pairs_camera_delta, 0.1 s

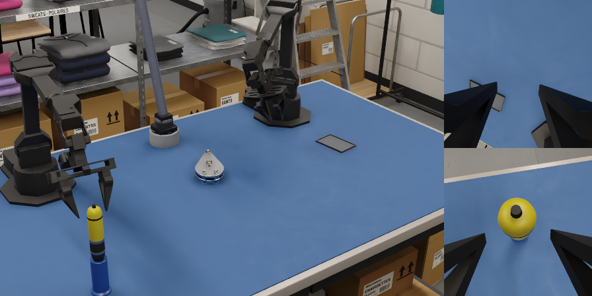R -292 138 1509, 23 97 0, -87 21 -44, 62. L 175 -98 2176, 41 78 47, -77 3 63, 40. Camera 1016, 1 -89 -45

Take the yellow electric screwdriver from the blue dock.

R: position x=+1 y=+6 z=+0 | L: position x=+28 y=-8 z=+6 rotation rx=+3.8 ry=+1.1 rz=+12.8 grip=-1
